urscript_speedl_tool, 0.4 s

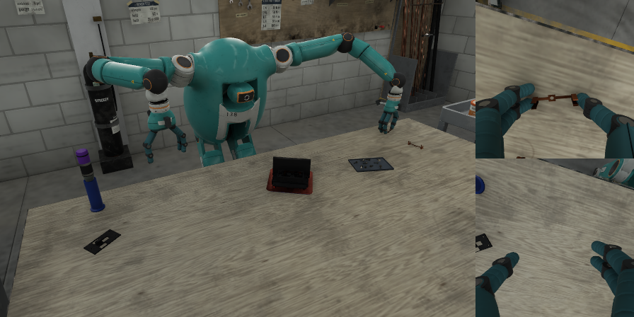R -248 480 951, 0 100 0, 74 0 67, 99, tips 0 -59 145, 12 58 147, -12 58 147. L 715 647 1479, -1 100 -1, 80 2 60, 57, tips 0 38 146, 12 -35 147, -12 -37 147. Base. Camera 664, -1 47 88, 100 3 0

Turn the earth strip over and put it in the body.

speedl(in_tool([0.000, 0.000, 0.000, 0.00, 0.00, 0.00]), a=5) # right
rq_move(53) # right
set_thumb([0.000, 0.000, 0.000]) # right
set_index([0.000, 0.000, 0.000]) # right
set_middle([0.000, 0.000, 0.000]) # right
speedl(in_tool([0.000, 0.000, 0.000, 0.00, 0.00, 0.00]), a=5) # left
rq_move(180) # left
set_thumb([0.000, -0.014, -0.005]) # left
set_index([0.000, 0.007, -0.003]) # left
set_middle([0.000, 0.009, -0.002]) # left
set_base([0.000, 0.000, 0.000])
